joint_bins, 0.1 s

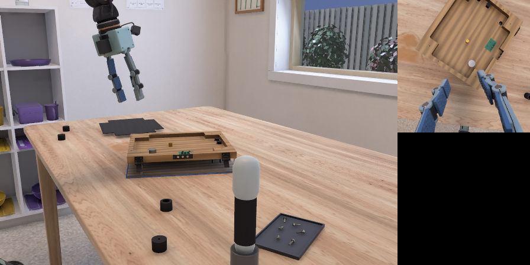R joints 2 11 6 110 -7 46 -19, 513 8 221, 23 -6 -97, 44 -89 16, 60. Torso joints 280. Base. Camera 128 -1065 375, 48 84 -24, 87 -50 -1

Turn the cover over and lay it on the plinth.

119 134 130 125 119 124 137 111 128 128 128 128
